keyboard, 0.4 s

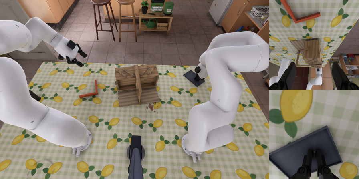R 495 768 620, 0 100 0, 14 0 -99, 11. L -325 540 582, 57 82 -2, 4 0 100, 75. Camera 796, 0 83 55, 100 0 0

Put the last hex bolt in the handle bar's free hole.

R> d8 r2 e1
